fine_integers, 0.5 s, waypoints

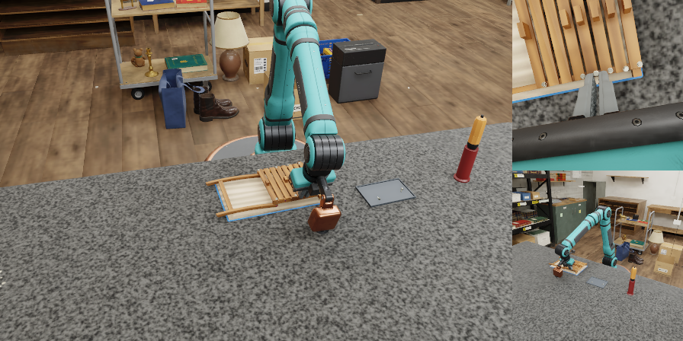R 594 -273 46, -43 12 -90, 28 96 0, 6. Base. Camera 1378 -928 855, -69 43 -58, 53 85 0
59404,-27318,4642,-3757,-26574,-832,585,0,0,0

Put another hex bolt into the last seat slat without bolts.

59530,-27390,4385,-3757,-26571,-843,0,-2,-2,-2
